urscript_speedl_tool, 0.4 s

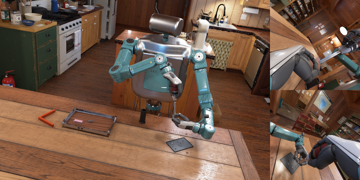R 308 591 1207, 15 99 -7, 63 -16 -76, 25, tips 14 25 124, 23 65 125, 5 64 125. L 326 721 1204, -59 -20 78, 80 -10 59, 0, tips 18 -39 106, 20 -51 108, 6 -45 63. Base. Camera 911, 5 44 90, 99 -12 0

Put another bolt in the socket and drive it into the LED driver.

speedl(in_tool([0.000, 0.000, 0.000, 0.00, 0.00, 0.00]), a=5) # right
rq_move(228) # right
set_thumb([0.000, 0.000, 0.000]) # right
set_index([0.000, 0.000, 0.000]) # right
set_middle([0.000, 0.000, 0.000]) # right
speedl(in_tool([0.011, 0.003, 0.002, 0.00, 0.00, 0.00]), a=5) # left
rq_move(255) # left
set_thumb([0.000, 0.000, 0.000]) # left
set_index([0.000, 0.000, 0.000]) # left
set_middle([0.000, 0.000, 0.000]) # left
set_base([0.000, 0.000, 0.000])
